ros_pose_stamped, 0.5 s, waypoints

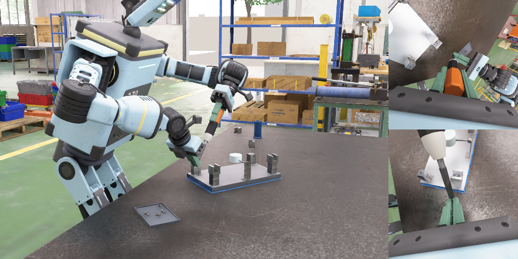R 406 -217 120, 21 57 -79, 94 -35 0, 3. L 446 -109 242, -22 -60 -77, -6 -78 63, 30. Base. Camera 786 -1574 558, -26 94 -22, 96 27 0
right_pose: {position: {x: 0.4065, y: -0.2171, z: 0.1199}, orientation: {x: -0.777, y: -0.541, z: -0.264, w: 0.186}}
right_gripper: {position: 0.0026}
left_pose: {position: {x: 0.4462, y: -0.1088, z: 0.2421}, orientation: {x: 0.938, y: -0.066, z: -0.092, w: 0.328}}
left_gripper: {position: 0.0297}
base: {forward: 0.0000, left: 0.0000, turn_left: 0.000}

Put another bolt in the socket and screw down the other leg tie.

right_pose: {position: {x: 0.4052, y: -0.2211, z: 0.1258}, orientation: {x: -0.777, y: -0.539, z: -0.267, w: 0.188}}
right_gripper: {position: 0.0146}
left_pose: {position: {x: 0.4458, y: -0.1092, z: 0.2424}, orientation: {x: 0.937, y: -0.069, z: -0.093, w: 0.330}}
left_gripper: {position: 0.0000}
base: {forward: 0.0003, left: -0.0001, turn_left: 0.000}
